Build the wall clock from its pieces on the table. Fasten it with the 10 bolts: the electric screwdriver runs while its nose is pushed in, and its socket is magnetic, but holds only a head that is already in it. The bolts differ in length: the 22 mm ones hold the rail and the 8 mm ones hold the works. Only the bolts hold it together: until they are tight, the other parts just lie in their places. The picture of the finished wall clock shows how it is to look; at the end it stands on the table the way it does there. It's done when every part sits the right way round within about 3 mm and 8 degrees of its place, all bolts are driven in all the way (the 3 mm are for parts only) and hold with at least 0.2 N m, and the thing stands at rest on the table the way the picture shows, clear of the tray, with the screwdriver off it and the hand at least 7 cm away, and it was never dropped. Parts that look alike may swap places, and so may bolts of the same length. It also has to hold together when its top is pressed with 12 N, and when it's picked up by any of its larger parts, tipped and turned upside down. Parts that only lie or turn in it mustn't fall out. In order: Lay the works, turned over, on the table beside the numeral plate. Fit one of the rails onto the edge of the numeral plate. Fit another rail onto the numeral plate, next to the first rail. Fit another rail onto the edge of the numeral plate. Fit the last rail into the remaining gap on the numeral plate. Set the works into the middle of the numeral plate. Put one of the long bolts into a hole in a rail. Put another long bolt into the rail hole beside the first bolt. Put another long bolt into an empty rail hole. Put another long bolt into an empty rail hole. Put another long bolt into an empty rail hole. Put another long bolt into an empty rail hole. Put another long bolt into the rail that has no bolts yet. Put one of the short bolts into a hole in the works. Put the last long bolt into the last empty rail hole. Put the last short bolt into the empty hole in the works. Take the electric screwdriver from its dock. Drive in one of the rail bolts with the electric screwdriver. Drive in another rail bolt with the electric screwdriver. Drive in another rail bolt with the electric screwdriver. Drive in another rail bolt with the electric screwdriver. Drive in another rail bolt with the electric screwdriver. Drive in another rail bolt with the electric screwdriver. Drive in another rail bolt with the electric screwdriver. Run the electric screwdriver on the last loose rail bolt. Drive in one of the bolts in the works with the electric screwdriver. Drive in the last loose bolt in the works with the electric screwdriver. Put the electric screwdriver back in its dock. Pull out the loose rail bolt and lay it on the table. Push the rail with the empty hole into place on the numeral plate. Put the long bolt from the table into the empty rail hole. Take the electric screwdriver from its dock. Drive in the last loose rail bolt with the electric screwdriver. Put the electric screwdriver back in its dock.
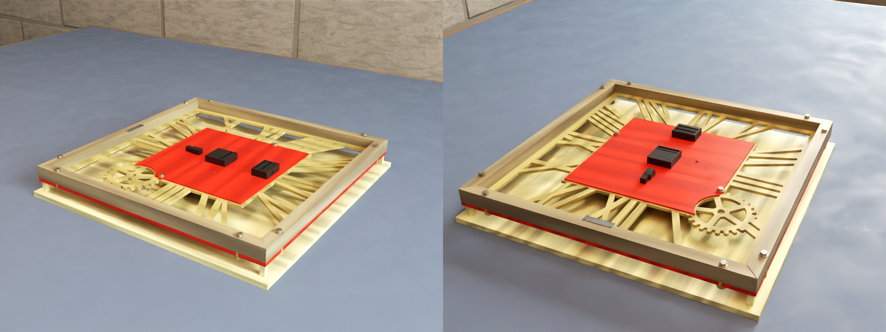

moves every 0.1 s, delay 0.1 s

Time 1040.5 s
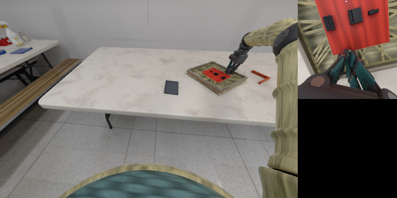C544 R659609439495600501502499600006e610522334 E506544

hold
hold
hold
hold
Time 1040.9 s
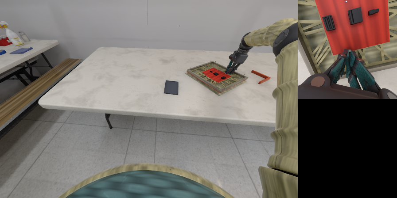C544 R659609439495600501502499600006e610522334 E506544

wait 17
R499499499
R498499498
hold
hold
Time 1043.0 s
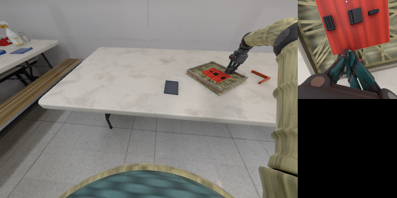C544 R658609438495600501502499600006e609521333 E506544

hold
hold
hold
hold
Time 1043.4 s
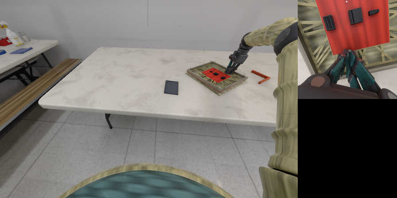C544 R658609438495600501502499600006e609522333 E506544

hold
hold
hold
hold
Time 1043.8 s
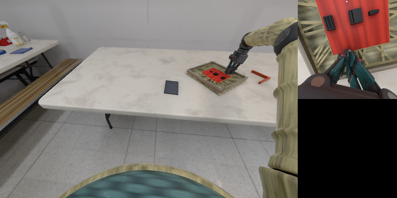C544 R658609438495600501502499600006e609522333 E506544

hold
hold
hold
hold
hold
